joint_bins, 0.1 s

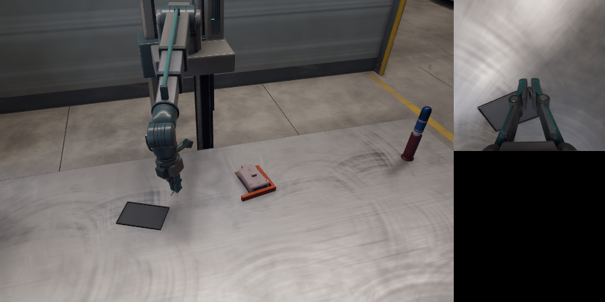R joints 13 82 127 127 5 -90 34, 714 -140 80, -11 11 -99, 73 68 0, 6. Torso joints 670. Base. Camera 1572 -205 888, -76 21 -62, 26 97 1

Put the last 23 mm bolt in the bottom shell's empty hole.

127 128 128 128 127 126 115 0 128 128 128 128
